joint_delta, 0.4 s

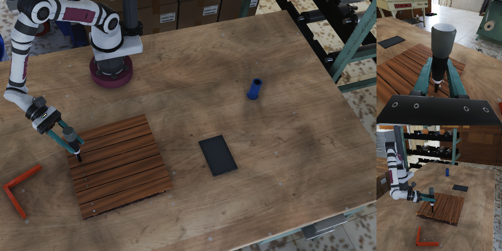R joints 57 45 109 53 89 2, 394 -189 166, 77 55 -32, 58 -81 -1, 30. Camera 1003 -117 1210, -47 24 -85, 32 94 8

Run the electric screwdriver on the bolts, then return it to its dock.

R498505500504493491471
